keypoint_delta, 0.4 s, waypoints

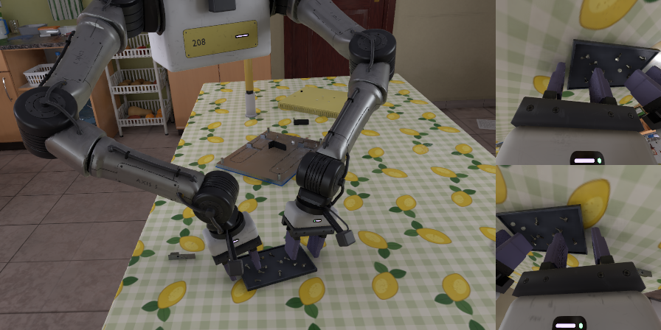R -42 546 609, 21 98 7, -92 22 -32, 42. L 82 547 650, -20 98 -6, -93 -21 -31, 42. Base. Camera 571, -3 47 88, 100 6 0

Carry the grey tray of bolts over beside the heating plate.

R507507504500500499500500499 L494508498501501499501501499 B500500500
